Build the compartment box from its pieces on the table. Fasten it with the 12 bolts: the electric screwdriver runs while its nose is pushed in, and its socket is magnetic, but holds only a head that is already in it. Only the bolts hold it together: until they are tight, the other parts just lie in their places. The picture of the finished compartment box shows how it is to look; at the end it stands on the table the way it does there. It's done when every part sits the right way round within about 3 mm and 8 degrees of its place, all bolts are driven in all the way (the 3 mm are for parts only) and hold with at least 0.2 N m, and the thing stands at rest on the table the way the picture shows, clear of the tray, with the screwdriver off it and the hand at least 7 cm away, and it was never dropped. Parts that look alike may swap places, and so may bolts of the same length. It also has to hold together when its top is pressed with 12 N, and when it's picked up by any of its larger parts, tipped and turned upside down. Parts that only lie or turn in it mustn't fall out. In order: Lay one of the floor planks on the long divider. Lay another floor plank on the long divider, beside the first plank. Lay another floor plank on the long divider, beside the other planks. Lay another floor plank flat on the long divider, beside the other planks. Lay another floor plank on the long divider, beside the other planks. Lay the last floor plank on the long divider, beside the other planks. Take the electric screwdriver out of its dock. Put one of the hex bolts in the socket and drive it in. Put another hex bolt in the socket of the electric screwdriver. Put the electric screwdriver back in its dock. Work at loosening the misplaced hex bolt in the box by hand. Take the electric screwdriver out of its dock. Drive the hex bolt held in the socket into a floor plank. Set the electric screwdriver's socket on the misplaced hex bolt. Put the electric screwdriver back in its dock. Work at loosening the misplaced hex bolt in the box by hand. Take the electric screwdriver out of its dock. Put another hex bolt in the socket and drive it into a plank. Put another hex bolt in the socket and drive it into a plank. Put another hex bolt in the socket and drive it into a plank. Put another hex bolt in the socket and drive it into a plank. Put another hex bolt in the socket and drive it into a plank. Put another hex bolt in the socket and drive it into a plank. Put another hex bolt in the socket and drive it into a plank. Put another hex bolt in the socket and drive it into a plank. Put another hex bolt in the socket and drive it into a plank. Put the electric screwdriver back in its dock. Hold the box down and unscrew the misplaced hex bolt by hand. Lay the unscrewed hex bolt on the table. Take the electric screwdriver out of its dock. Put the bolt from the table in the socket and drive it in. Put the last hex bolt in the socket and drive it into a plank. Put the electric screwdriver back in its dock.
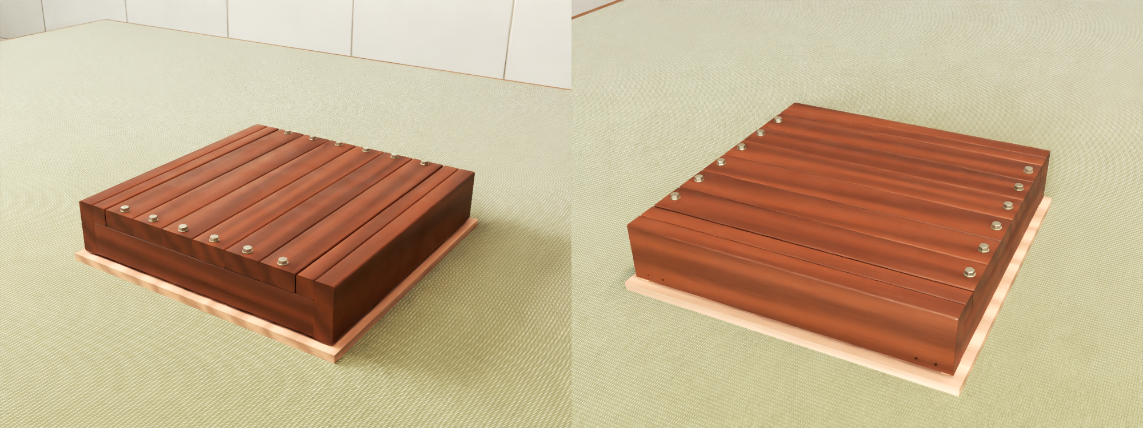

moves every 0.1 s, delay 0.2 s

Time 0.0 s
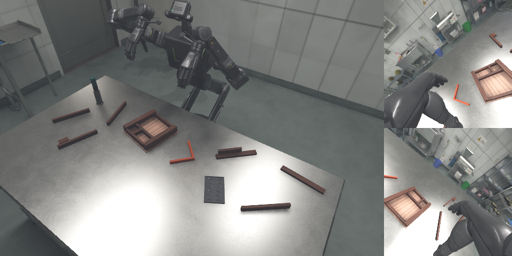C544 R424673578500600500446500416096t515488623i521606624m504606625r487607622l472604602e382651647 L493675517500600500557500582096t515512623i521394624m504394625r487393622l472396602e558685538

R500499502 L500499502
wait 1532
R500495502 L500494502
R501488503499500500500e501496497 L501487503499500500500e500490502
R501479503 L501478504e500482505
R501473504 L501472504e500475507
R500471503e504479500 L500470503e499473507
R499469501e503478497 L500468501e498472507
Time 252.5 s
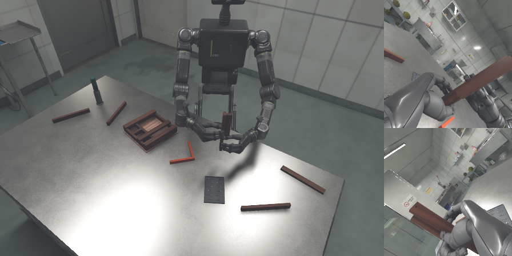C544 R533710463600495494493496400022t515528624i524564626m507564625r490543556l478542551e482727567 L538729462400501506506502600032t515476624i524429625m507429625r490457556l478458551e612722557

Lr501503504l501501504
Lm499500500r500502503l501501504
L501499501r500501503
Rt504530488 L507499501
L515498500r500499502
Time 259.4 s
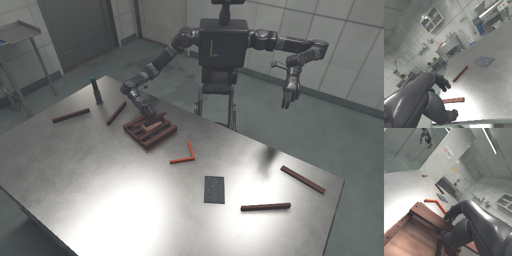C544 R440742522531586460564450442022t515528624i523564626m507564625r490543556l478542551e432728626 L614699501493595470527531591052t515487624i523419625m506420625r490460566l479461559e679672595

hold
hold
Rt504530489m498485494
hold
hold
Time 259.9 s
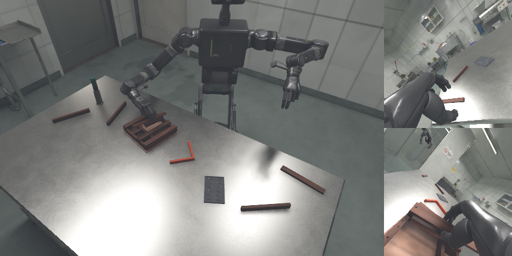C544 R440742522531586460564450442022t514528624i523564626m507565625r490543556l478542551e432728626 L614699501493595470527531591052t515487624i523419625m506420625r490460566l479461559e679672595

Rm500486494
hold
hold
hold
hold
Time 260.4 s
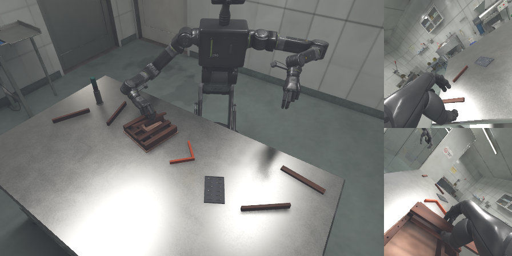C544 R440742522531586460564450442022t515528624i523564626m506564625r490543556l478542551e432728626 L614699501493595470527531591052t515487624i523419625m506420625r490460566l479461559e679672595

hold
R500500500
R500501499t503530489
R501503499500499499500
R501504499
R501505499500499498500
R501505498
R501505498500499499500
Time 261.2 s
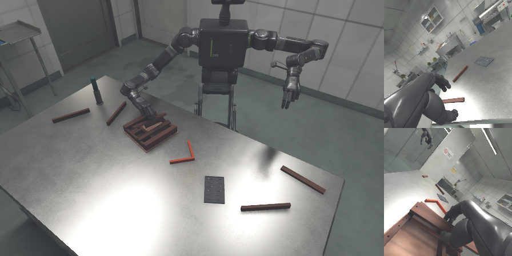C544 R440744522532586460564449442022t515528624i523564626m506564625r490543556l478542551e432728625 L614699501493595470527531591052t515487624i523419625m506420625r490460566l479461559e679672595

R501505499500499499500
R501504500500499499500
R501503500500499499500
R501501501
R501500501501500499500
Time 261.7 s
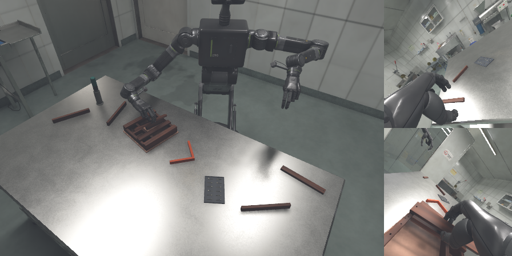C544 R441747521535585460564448444022t515528624i523564626m506564625r490543556l478542551e433729624 L614699501493595470527531591052t515487624i523419625m506420625r490460566l479461559e679672595

R501500501501500499500
R500501500501500498500
R500502500502500498500
R499502499502500498500
R499502499502500498500
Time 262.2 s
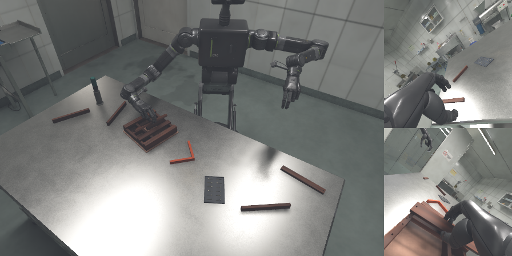C544 R441748522536585462563447443022t515528624i523564626m506564625r490543556l478542551e433730623 L614699501493595470527531591052t515487624i523419625m506420625r490460566l479461559e679672595

R499502499502500498500
R499502499502500498500
R499501499t503530489
R499502499
R500503499
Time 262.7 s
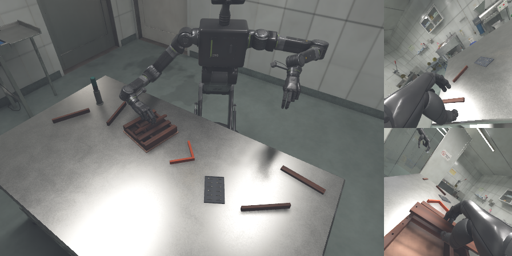C544 R441749521540585465561447441022t514528624i523564626m506564625r490543556l478542551e433729622 L614699501493595470527531591052t515487624i523419625m506420625r490460566l479461559e679672595

R500505500
R500505500
R500505500
R500505500
R500505500
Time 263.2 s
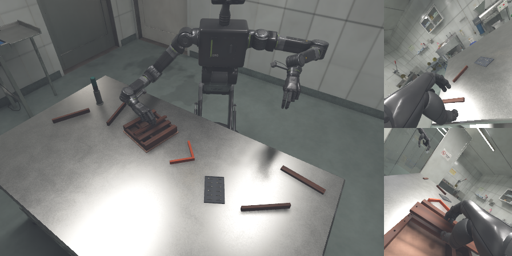C544 R441752521540585465561447441022t514528624i523564626m506564625r490543556l478542551e434730621 L614699501493595470527531591052t515487624i523419625m506420625r490460566l479461559e679672595

R499504500
R499503500
R500502500
R500502500501500500500t502530489
hold
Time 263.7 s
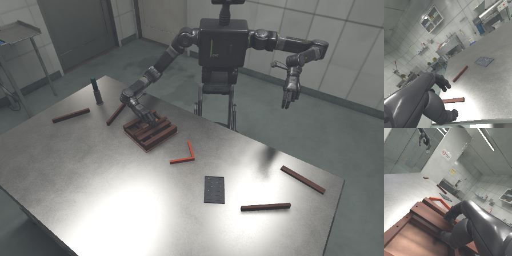C544 R441754521540585465561447441022t515528624i523564626m506564625r490543556l478542551e435731621 L614699502493595470527531591052t515487624i523419625m506420625r490460566l479461559e679672595

hold
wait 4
R500500500
hold
hold
hold
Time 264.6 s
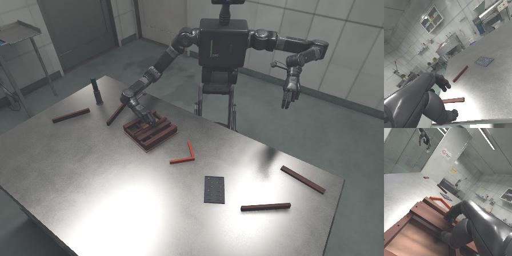C544 R441755521540585466561447441022t514528624i523564626m506564625r490543556l478542551e435731621 L614699501493595470527531591052t515487624i523419625m506420625r490460566l479461559e679672595

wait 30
Rt502524492i499487496m500488495
Rt501510498i500495499m500495499
Rt500499500i500501500m500501500
Rt500499500i499501500
Rt500499500i499502500m500502500
Rt500499500i500502500m500502500
Rt500496500i500505500m500504500r500499501l500500501
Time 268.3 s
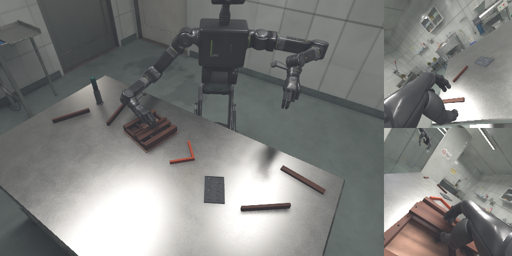C544 R441755521540585466561447441026t514525625i524566626m506566625r490543556l478542551e435731621 L614699501493595470527531591052t515487624i523419625m506420625r490460566l479461559e679672595

Rt500497500m500504500r500498504l500498504
Rt501499500i500502500r500499503l500499503
Rm500501500r500498506l501498505
Rr500500504l500500503
R500498499r500500504l500500503
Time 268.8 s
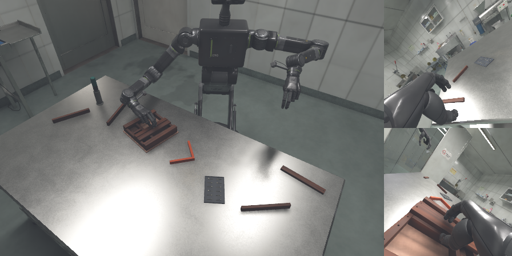C544 R441755521540585466561447441034t514522625i523571626m506571625r490542559l478540554e435731621 L614699502493595470527531591052t515487624i523419625m506420625r490460566l479461559e679672595

R501496499r500500502l500500502
R501494499t501501500r500500502
R502494499r500499502l501499502
R502495498t500501500
R502497498
